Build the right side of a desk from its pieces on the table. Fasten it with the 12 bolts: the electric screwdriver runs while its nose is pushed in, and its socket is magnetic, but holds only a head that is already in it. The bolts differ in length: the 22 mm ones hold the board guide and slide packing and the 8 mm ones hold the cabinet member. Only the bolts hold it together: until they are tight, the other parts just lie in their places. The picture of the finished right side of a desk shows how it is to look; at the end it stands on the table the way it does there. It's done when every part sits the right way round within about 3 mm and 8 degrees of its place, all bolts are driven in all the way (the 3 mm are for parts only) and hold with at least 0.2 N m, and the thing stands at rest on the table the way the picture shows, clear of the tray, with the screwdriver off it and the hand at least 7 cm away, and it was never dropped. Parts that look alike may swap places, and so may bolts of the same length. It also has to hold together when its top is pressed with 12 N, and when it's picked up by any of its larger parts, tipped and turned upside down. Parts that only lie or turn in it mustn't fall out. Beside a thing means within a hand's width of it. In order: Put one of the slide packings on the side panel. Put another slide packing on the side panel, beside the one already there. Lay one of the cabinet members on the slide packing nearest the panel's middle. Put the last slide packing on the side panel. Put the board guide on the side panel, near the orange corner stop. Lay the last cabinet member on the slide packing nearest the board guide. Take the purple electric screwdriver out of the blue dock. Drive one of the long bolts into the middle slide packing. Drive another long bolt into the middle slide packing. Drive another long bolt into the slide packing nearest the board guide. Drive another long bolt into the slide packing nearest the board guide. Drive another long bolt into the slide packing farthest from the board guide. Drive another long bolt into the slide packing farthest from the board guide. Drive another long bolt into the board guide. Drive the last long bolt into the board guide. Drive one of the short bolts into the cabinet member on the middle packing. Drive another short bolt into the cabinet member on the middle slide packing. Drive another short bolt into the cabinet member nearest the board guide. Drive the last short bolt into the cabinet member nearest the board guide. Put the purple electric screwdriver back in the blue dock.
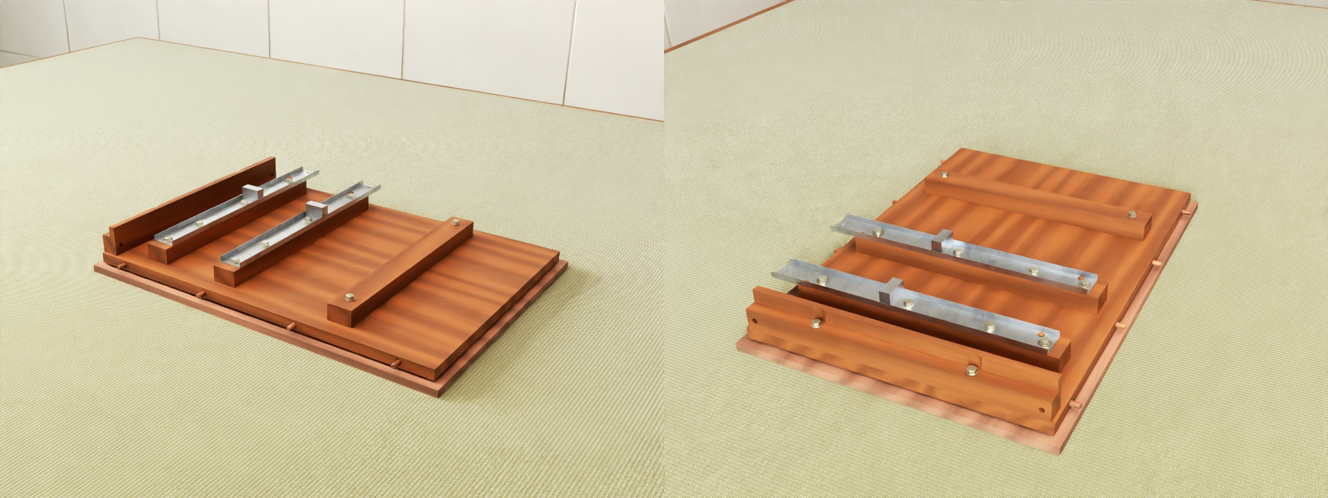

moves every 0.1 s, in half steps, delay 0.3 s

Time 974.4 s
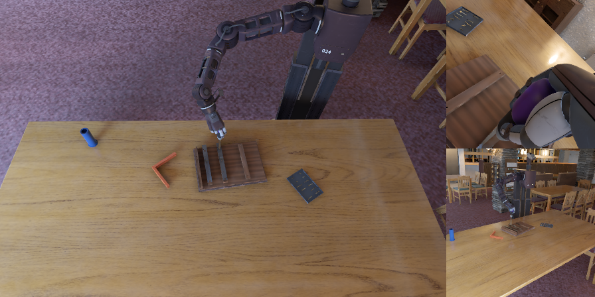C559 R500755425517598508542500409019t516524604i520553604m505557604r492536547l482535543e506686496

hold
hold
hold
hold
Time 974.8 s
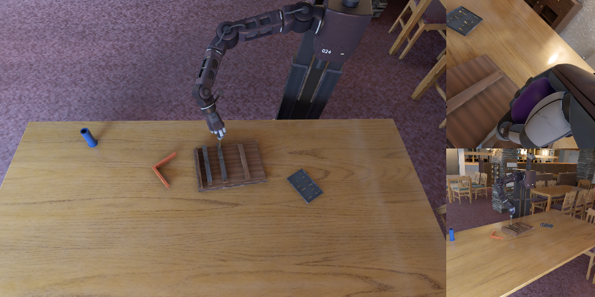C559 R500755425517598507542500409019t517524604i520554605m505557604r492536547l482535543e506686496

R500526500504502500500
hold
hold
hold
